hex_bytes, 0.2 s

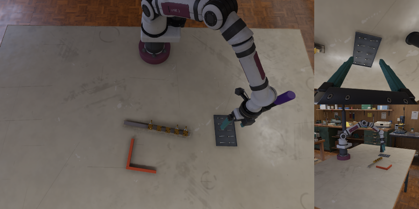R 339 707 128, 2 98 -20, 99 0 12, 80. Camera 781, 1 95 30, 100 -1 0

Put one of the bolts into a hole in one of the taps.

81982183781B829940800
